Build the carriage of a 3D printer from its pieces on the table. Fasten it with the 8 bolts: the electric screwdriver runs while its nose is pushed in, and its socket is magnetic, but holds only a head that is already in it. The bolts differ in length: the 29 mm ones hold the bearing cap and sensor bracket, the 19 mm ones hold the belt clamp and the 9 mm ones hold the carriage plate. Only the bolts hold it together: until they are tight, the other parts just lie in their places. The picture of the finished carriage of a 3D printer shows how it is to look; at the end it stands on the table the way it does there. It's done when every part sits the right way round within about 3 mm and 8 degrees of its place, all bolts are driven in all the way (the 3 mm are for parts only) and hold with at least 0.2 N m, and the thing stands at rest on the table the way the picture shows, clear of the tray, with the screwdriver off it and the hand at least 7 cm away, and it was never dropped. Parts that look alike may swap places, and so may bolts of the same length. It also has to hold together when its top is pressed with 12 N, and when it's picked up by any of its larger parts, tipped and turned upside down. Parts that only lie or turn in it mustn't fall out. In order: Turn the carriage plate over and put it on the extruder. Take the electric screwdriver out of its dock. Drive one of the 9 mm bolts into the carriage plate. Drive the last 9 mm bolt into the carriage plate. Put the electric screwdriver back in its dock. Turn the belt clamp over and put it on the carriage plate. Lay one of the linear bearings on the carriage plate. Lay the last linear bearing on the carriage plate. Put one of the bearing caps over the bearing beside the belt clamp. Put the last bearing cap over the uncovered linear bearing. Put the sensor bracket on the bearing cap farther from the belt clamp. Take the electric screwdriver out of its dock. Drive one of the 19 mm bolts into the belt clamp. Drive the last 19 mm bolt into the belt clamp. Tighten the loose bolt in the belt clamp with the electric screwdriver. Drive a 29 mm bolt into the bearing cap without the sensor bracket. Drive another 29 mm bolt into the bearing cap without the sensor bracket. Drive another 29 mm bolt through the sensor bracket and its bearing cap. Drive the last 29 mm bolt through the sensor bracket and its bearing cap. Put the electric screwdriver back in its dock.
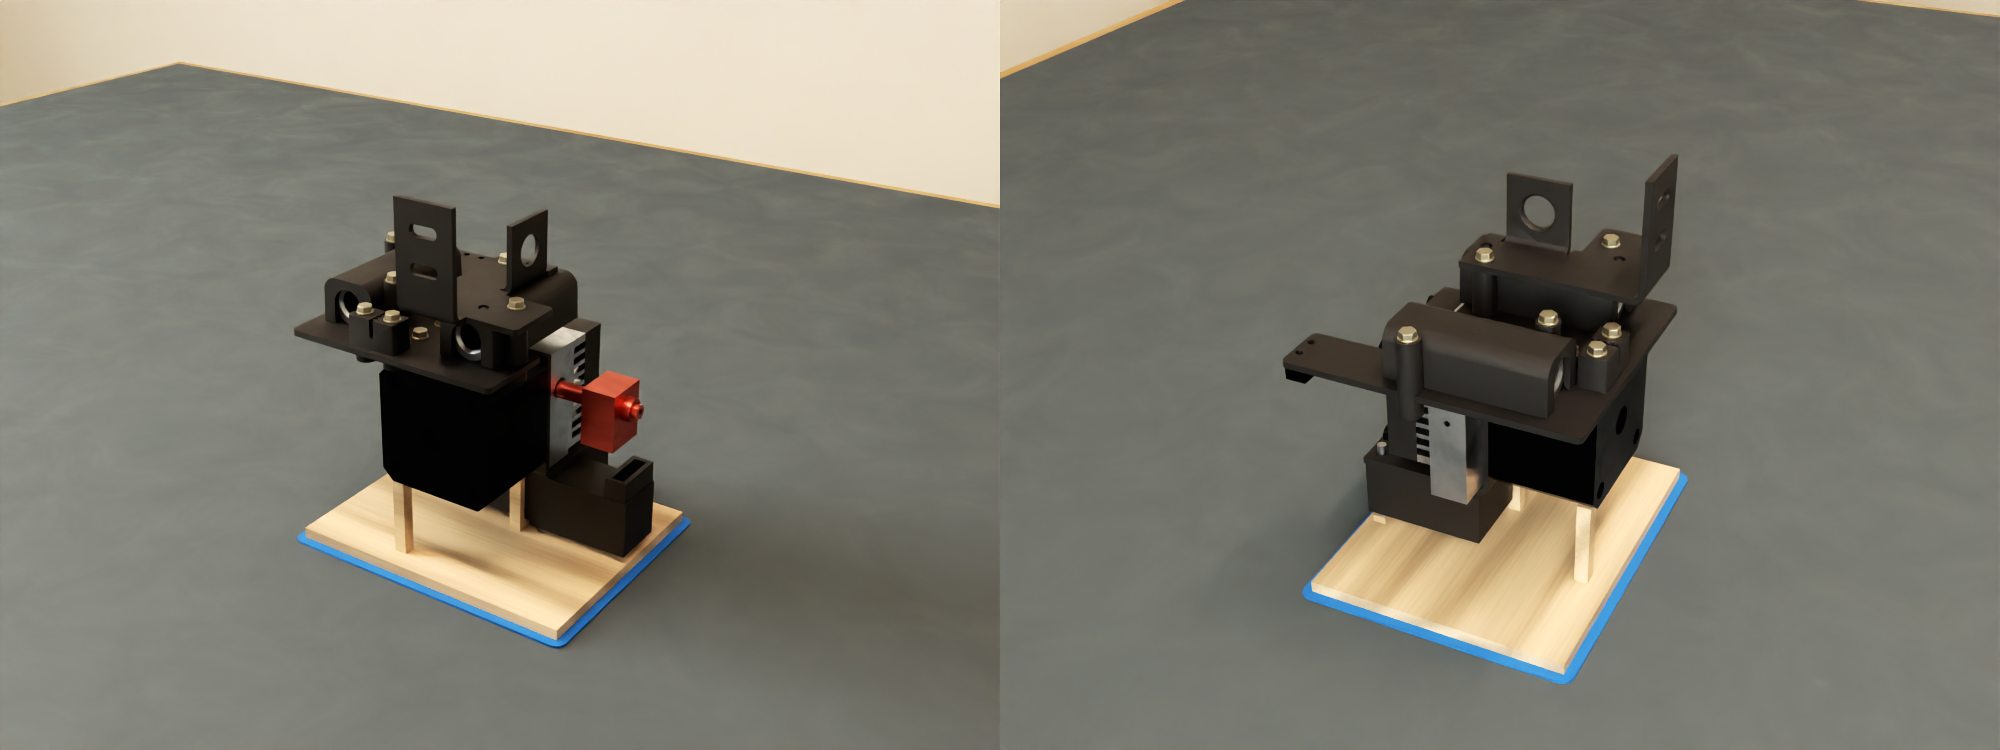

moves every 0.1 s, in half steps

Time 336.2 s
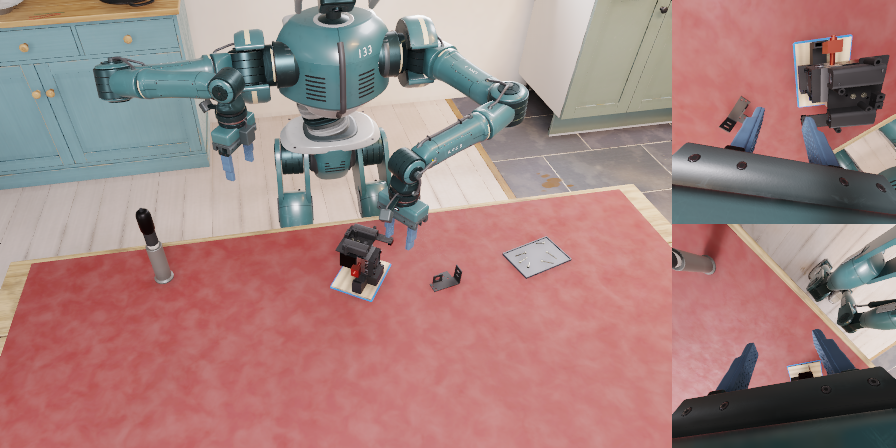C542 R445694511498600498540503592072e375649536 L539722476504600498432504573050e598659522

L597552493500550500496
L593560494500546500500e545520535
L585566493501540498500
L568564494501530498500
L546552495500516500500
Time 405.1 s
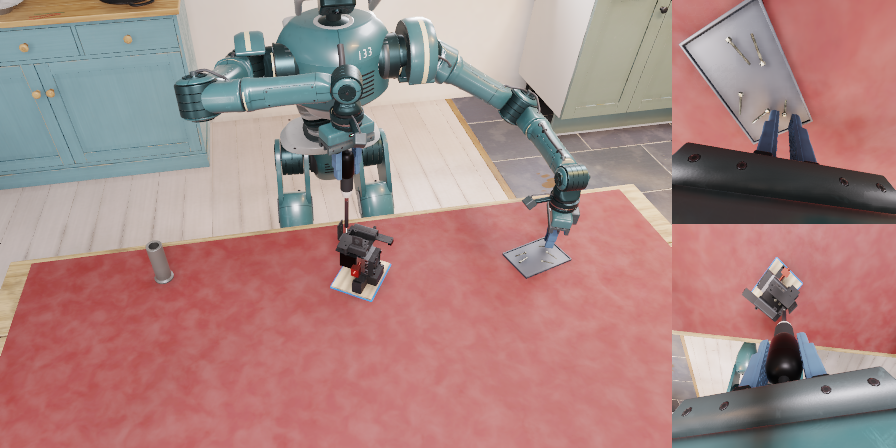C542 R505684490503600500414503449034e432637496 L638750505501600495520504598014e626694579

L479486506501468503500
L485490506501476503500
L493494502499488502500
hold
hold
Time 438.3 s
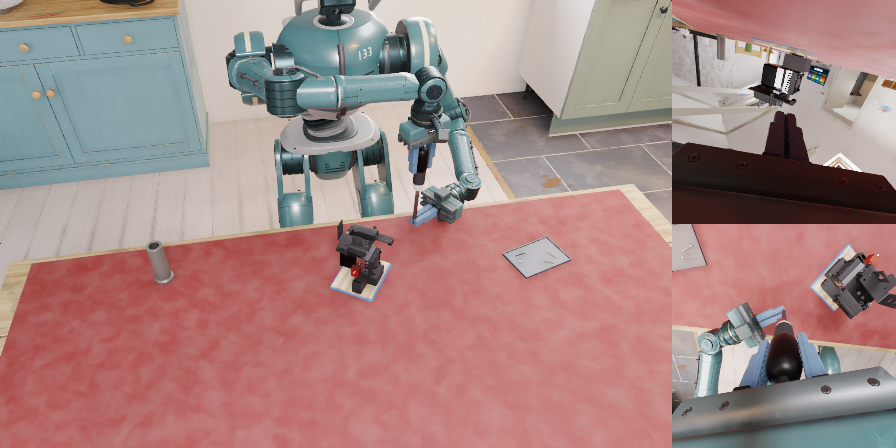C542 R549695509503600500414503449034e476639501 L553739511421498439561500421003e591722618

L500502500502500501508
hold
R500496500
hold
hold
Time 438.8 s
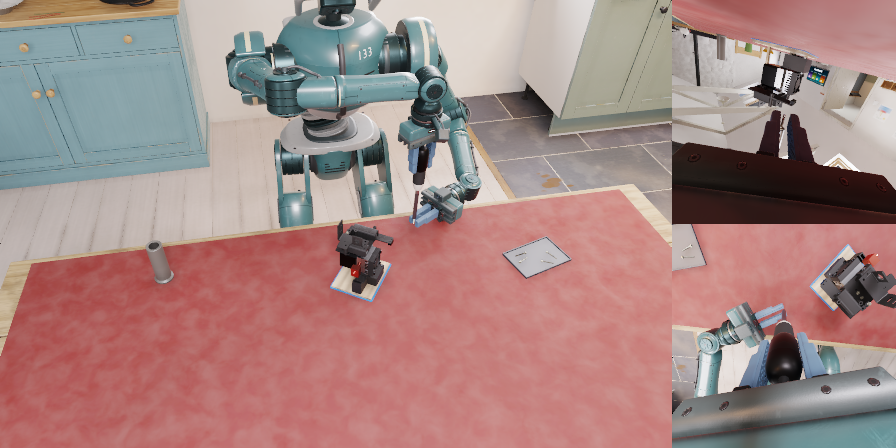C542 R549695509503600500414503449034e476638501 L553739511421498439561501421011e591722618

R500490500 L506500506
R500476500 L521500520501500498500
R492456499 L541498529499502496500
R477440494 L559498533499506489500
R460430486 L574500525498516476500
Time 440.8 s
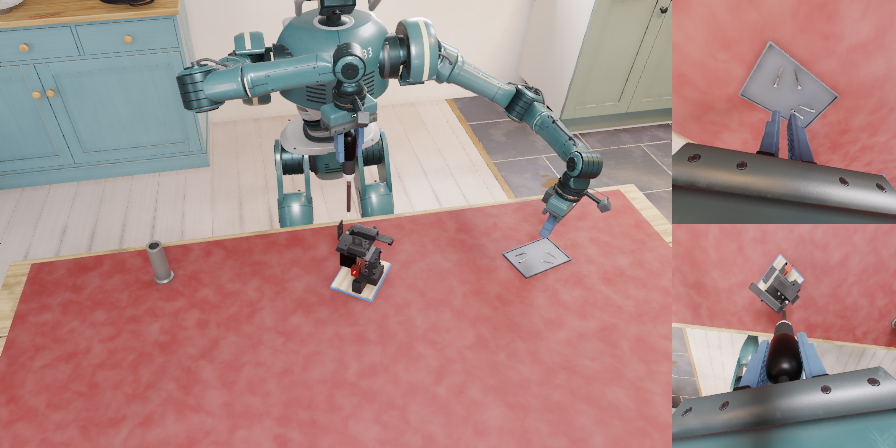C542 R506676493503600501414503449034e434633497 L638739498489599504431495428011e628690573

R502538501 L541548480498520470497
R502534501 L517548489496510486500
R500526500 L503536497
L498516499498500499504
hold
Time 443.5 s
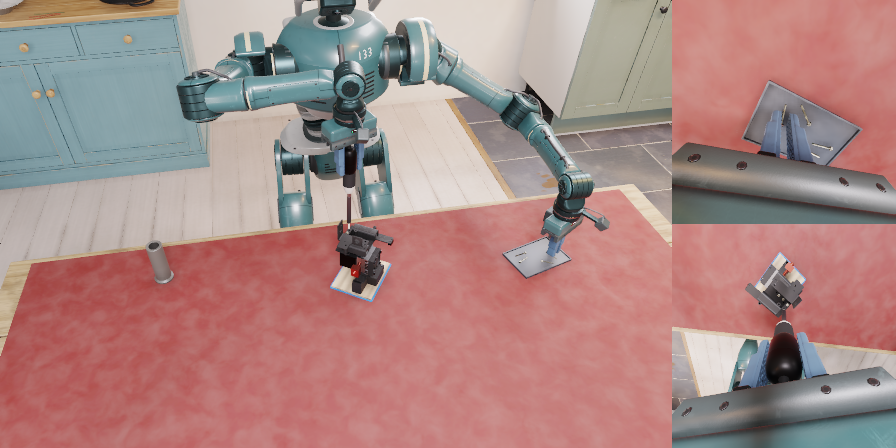C542 R506684493503600501414503449034e434637496 L643751495503600503423504436009e625694571

L499510502
L499510502
L500506500
L500506500
L500504500
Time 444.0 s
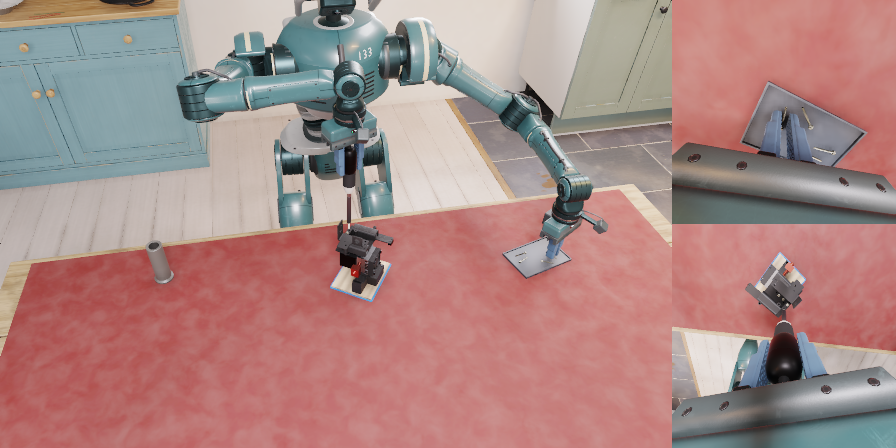C542 R506684493503600501414503449034e434637496 L643753495503600503423504436009e625694571

L500504500
L500504500
L500504500
L500506500
hold
L500500500
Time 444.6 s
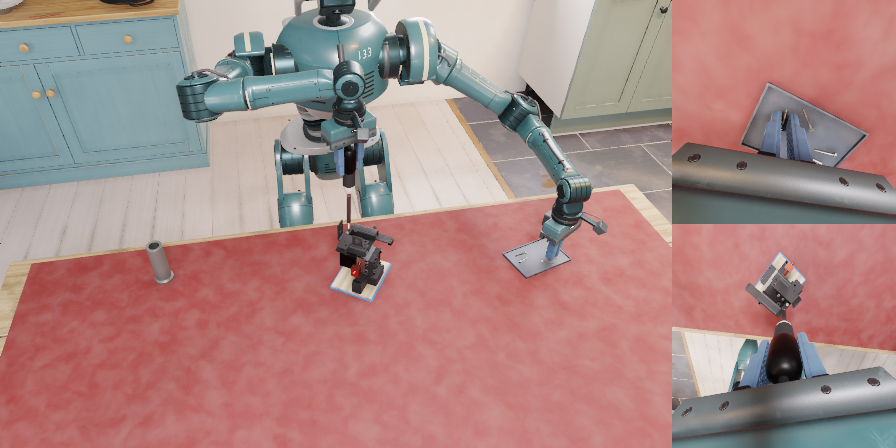C542 R506684493503600501414503449034e434637496 L643754495503600503423504436009e625695571

hold
hold
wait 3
L500500500500500500497
hold
hold
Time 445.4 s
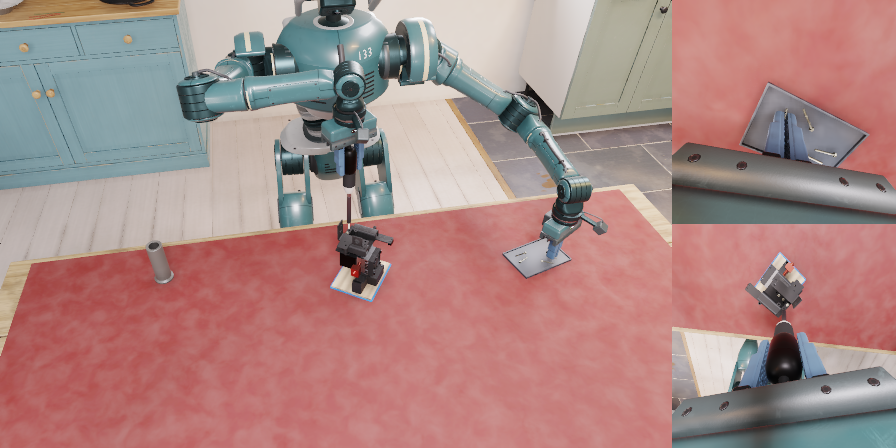C542 R506684493503600501414503449034e434637496 L643754495503600503423504436003e625695571

hold
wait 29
R500500500
R500502500
R500504500
R499504502
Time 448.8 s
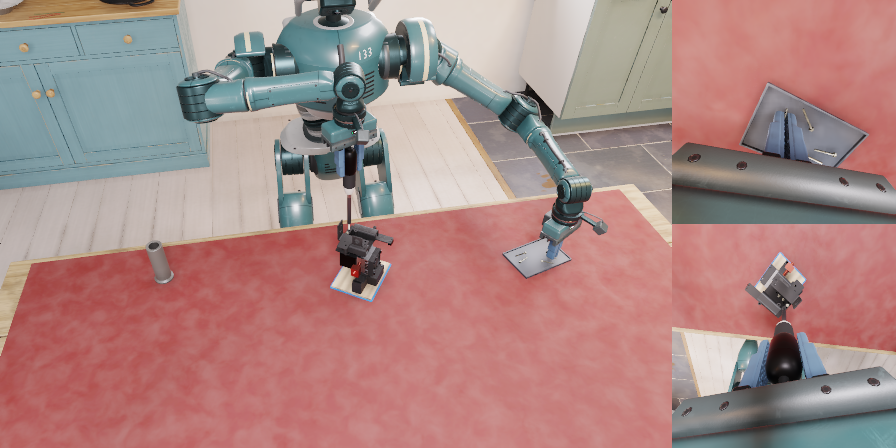C542 R506684493503600501414503449034e434638495 L643754495503600503423504436003e625695571

R499504502
R500502500
R500502500
R500502500
R500502500
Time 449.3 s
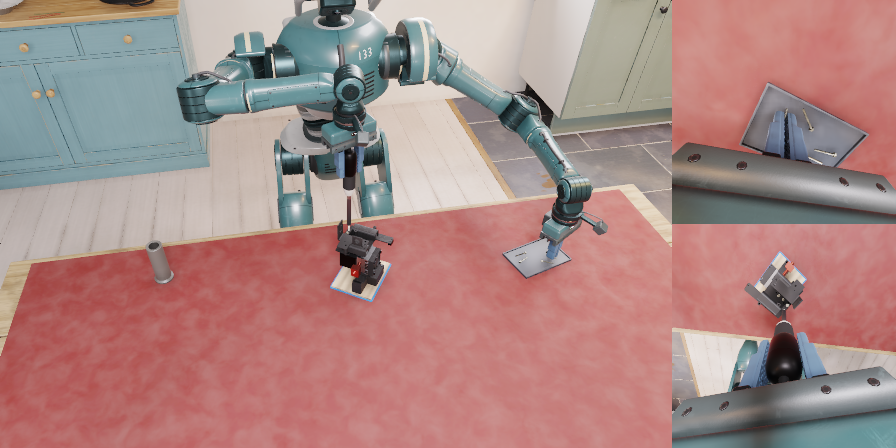C542 R506686493503600501414503449034e434638495 L643754495503600503423504436003e625695571

R500502500
R500504500
R500506500
R500506500
R500504500
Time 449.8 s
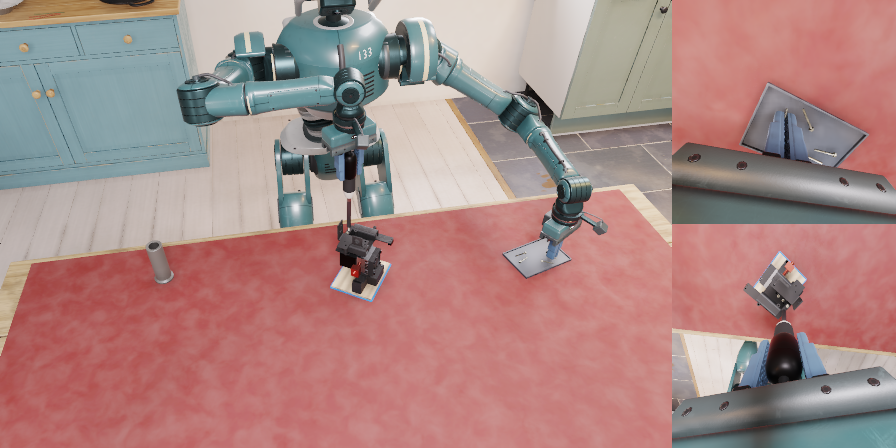C542 R506687493503600501414503449034e434639495 L643754495503600503423504436003e625695571

R500504500
R500504500
R500504500
R500502500
R500498500
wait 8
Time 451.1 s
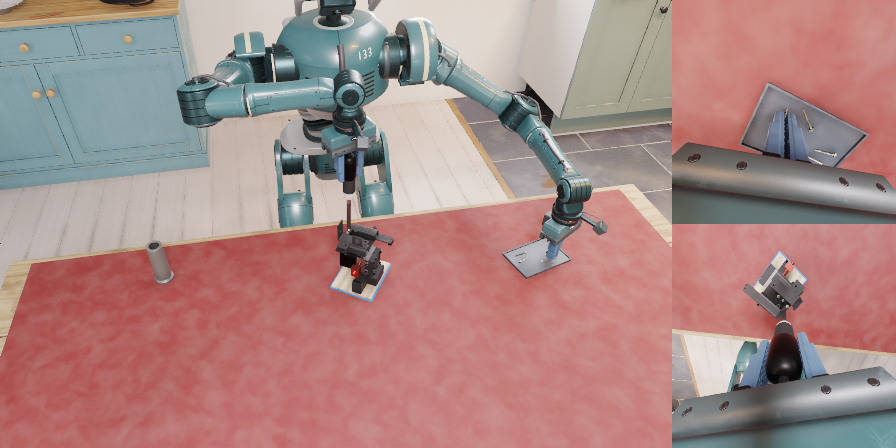C542 R506688493503600501414503449034e433640495 L643754495503600503423504436003e625695571

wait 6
R500500500
R502500501
hold
R502500501
R502500501
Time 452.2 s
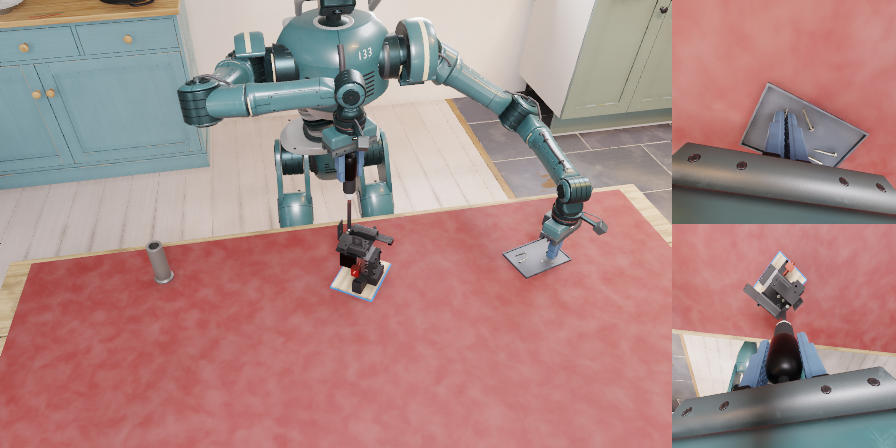C542 R507688493503600501414503449034e434640495 L643754495503600503423504436003e625695571

hold
hold
hold
R498500499
hold
hold
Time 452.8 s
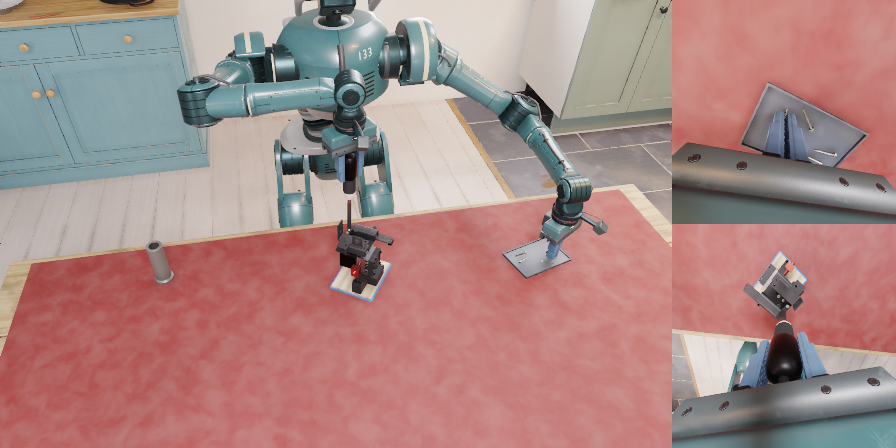C542 R506688493503600501414503449034e434640495 L643754495503600503423504436003e625695571

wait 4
R500504500
R500506500
R500508500
R500508500
hold
R500508500
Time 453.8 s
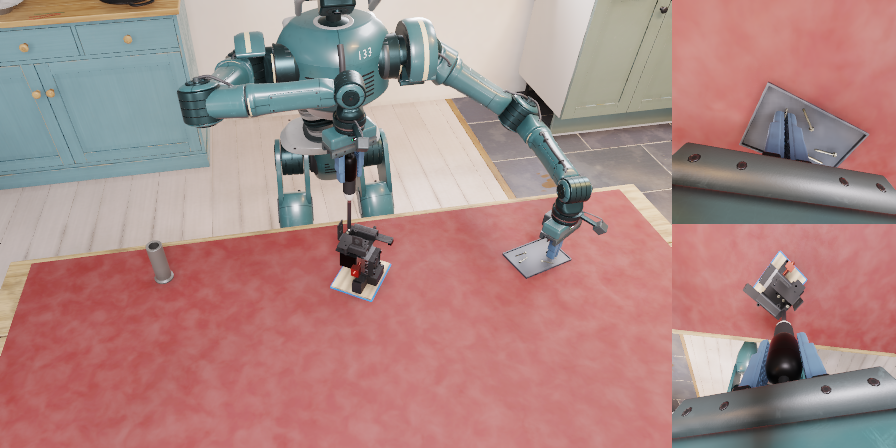C542 R506689493503600501414503449034e434640495 L643754495503600503423504436003e625695571

hold
hold
R498508499
hold
R498510499
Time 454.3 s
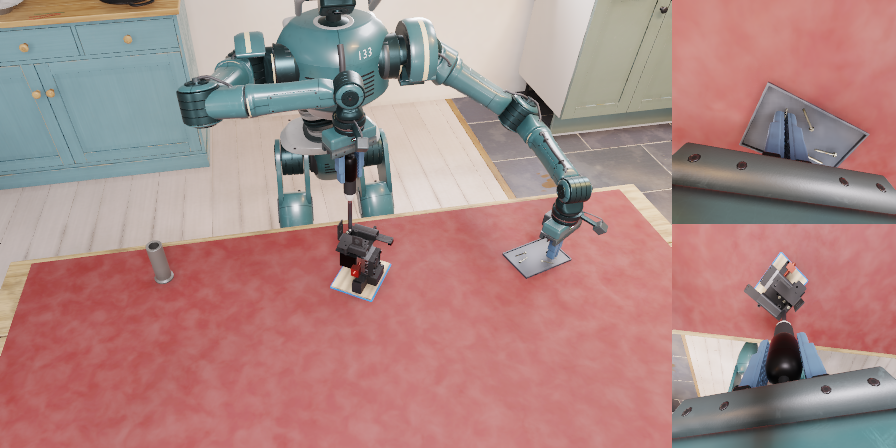C542 R507689493504600500414504449034e433640495 L643754495503600503423504436003e625695571

hold
hold
hold
R499508502
hold
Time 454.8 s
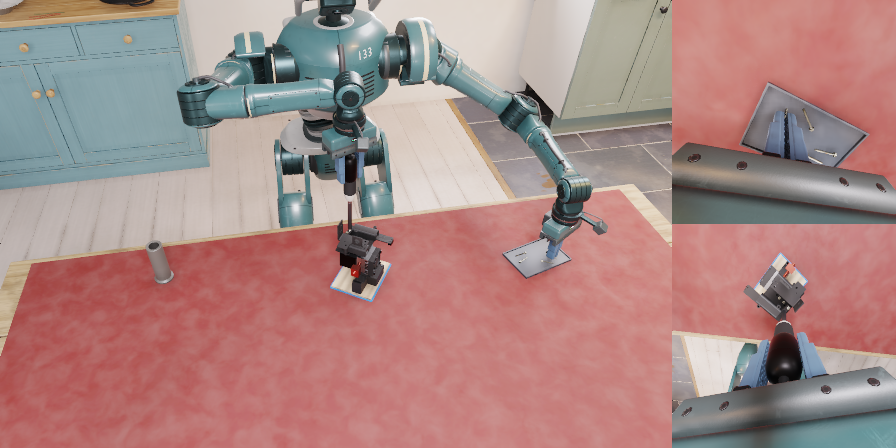C542 R507689493504600500414503449034e433640495 L643754495503600503423504436003e625695571

hold
R500510500
hold
hold
R499508502500502500500
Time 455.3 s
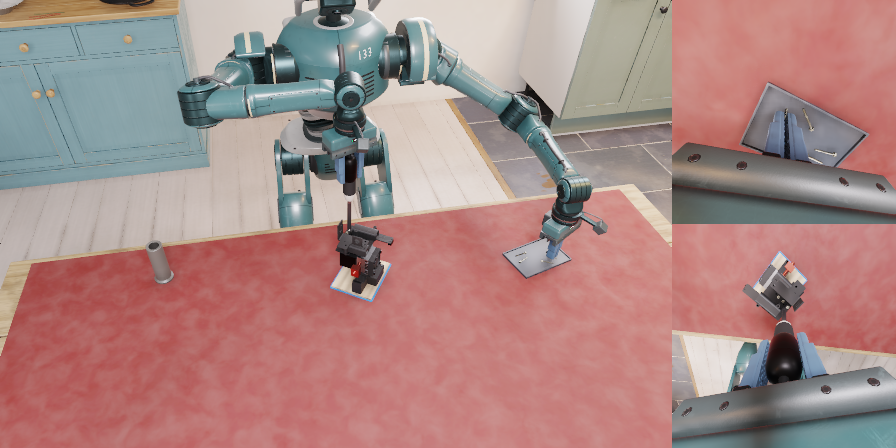C542 R507689493503600501414503449034e434640495 L643754495503600503423504436003e625695571

hold
R500510500
hold
R500508500
hold
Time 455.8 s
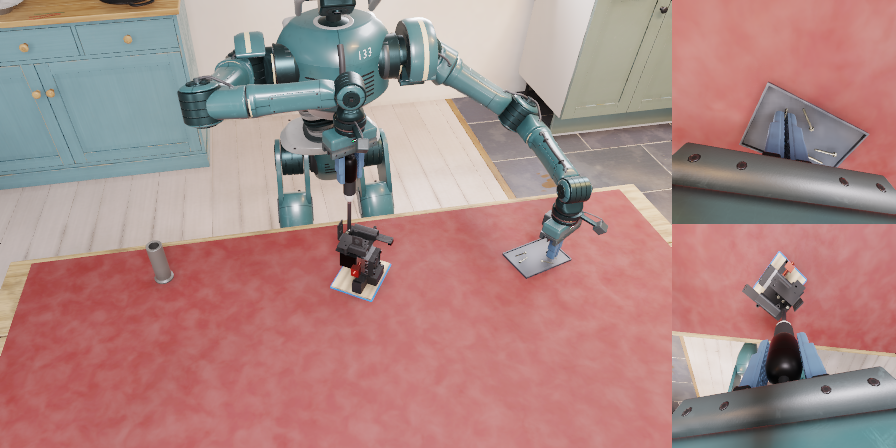C542 R507690493503600500414503449034e434640495 L643754495503600503423504436003e625695571

R500508500502502501500
hold
hold
R497510501
hold
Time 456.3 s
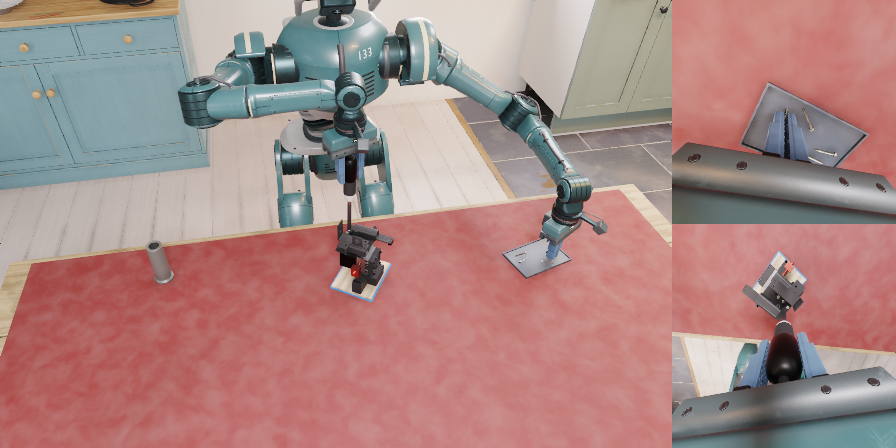C542 R507690493503600500413503450034e434640495 L643754495503600503423504436003e625695571

hold
R500508500502502501500
hold
R499510502
hold
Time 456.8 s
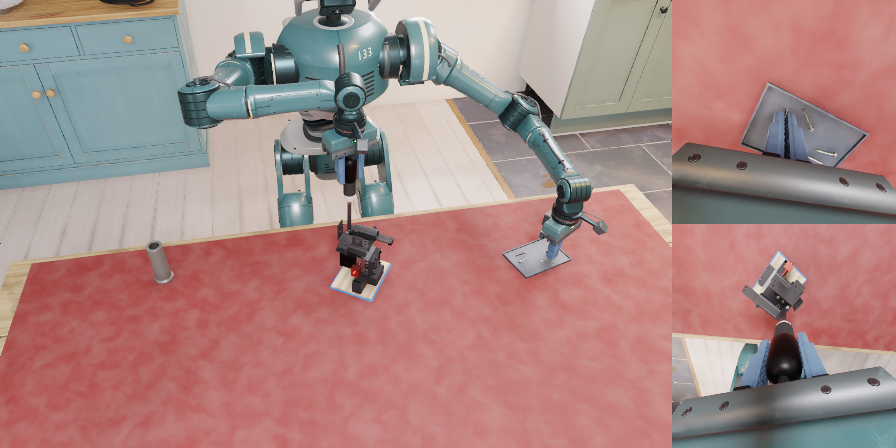C542 R507690493503600500413503451034e434640495 L643754495503600503423504436003e625695571

hold
hold
R500508500502502501500
hold
R499510502
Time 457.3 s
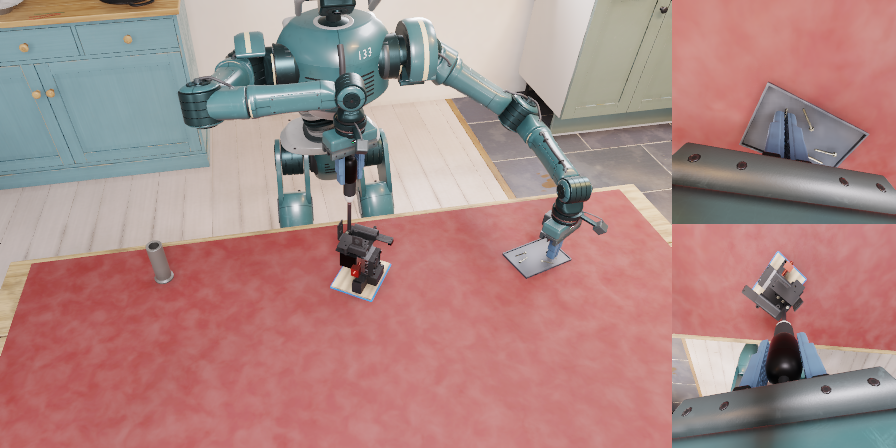C542 R507690493503600501412503452034e434640495 L643754495503600503423504436003e625695571

hold
hold
hold
R498508499503502499500
hold
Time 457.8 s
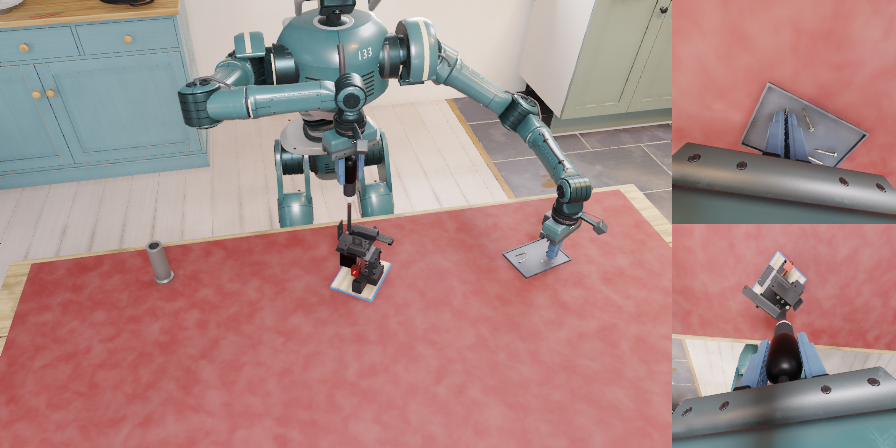C542 R507690493503600500412503452034e434641495 L643754495503600503423504436003e625695571

R499510502
hold
hold
R500508500500502500500
hold
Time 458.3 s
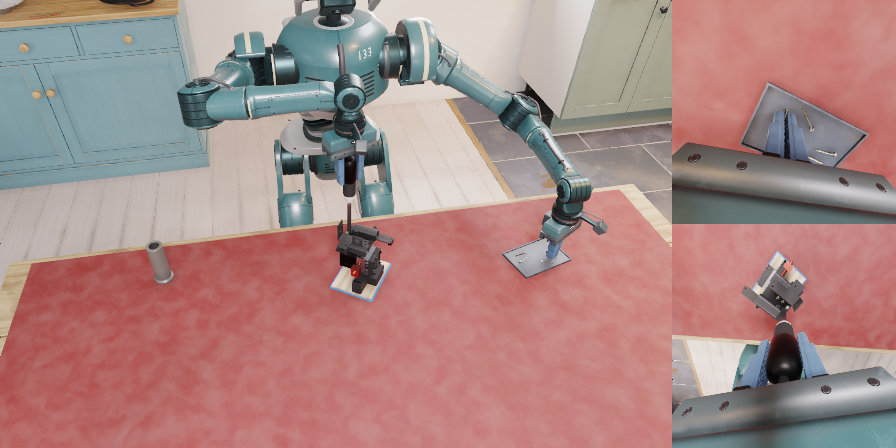C542 R506691493503600500412503453034e434641495 L643754495503600503423504436003e625695571

hold
R500510500
hold
hold
hold
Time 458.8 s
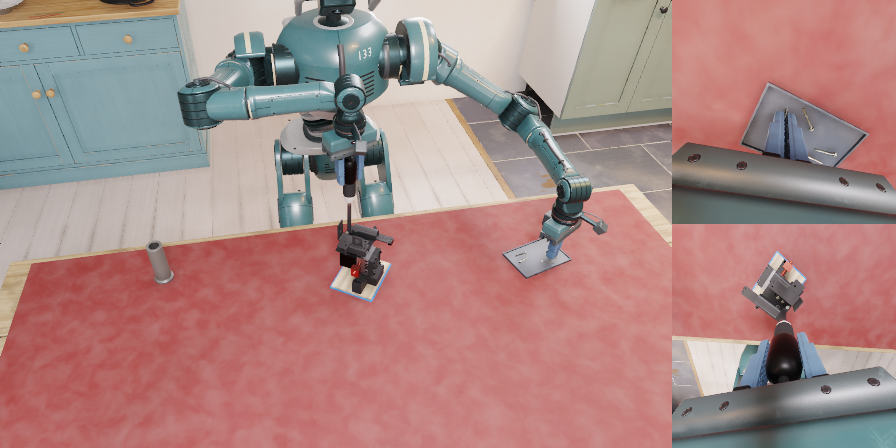C542 R507691493503600500412503453034e434641495 L643754495503600503423504436003e625695571

hold
R500508500502502501500
hold
R499510502
hold
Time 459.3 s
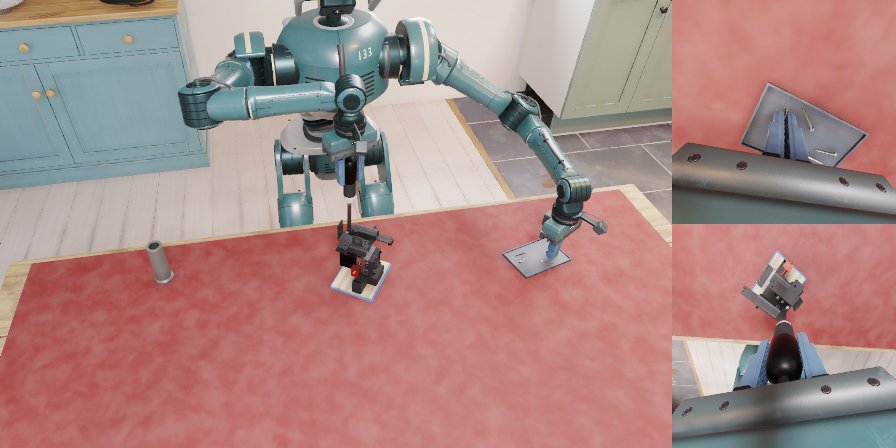C542 R507691493503600500412503453034e434641495 L643754495503600503423504436003e625695571

R501498498500500500500
hold
hold
R500504500
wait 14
R500500500
R499494497
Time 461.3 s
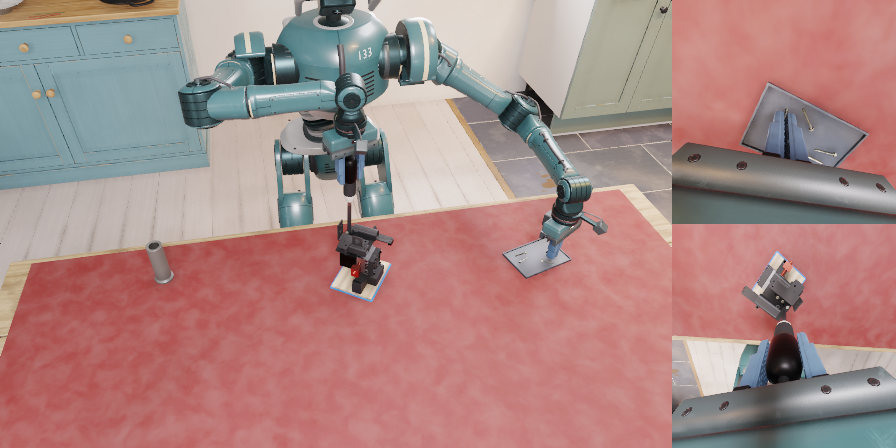C542 R507690493502600500412502453034e434640495 L643754495503600503423504436003e625695571

R501490498
R501484498
R498486495
R495492490
R492498487
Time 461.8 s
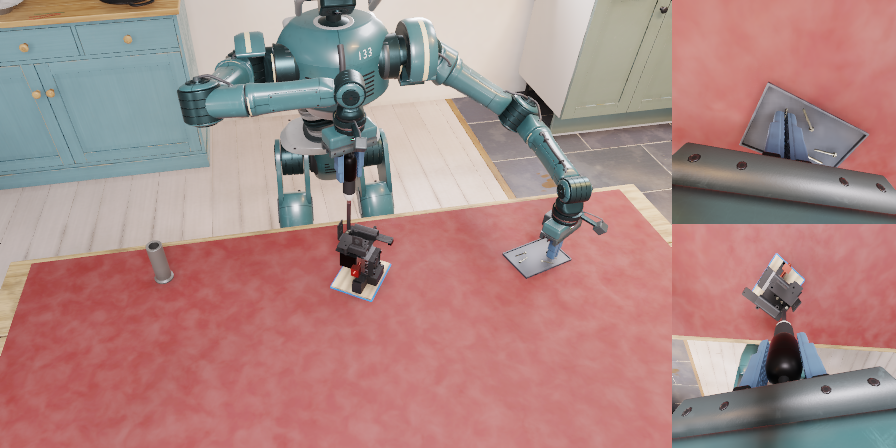C542 R506688492503600500412503453034e434640495 L643754495503600503423504436003e625695571

R494500487
R496502492
hold
hold
R500498500
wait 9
R500500500
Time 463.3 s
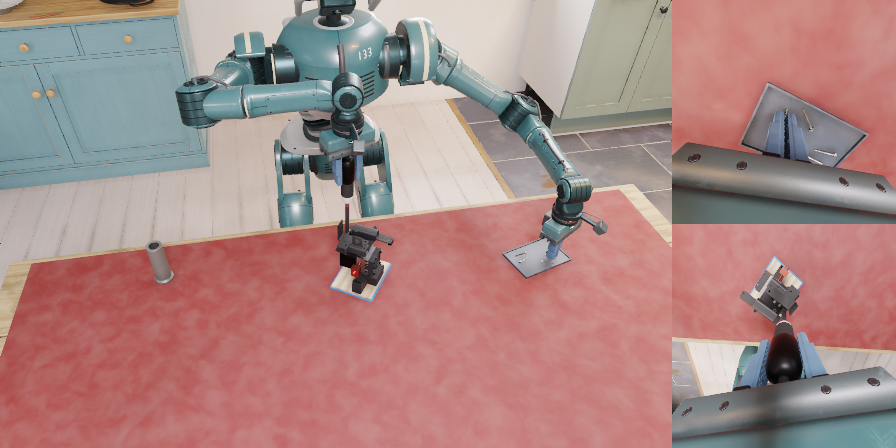C542 R505688490503600500412503453034e433640495 L643754495503600503423504436003e625695571

R500502500
R497502501
R497502501500496500500
R500504500500484500500
R500504500500470500500
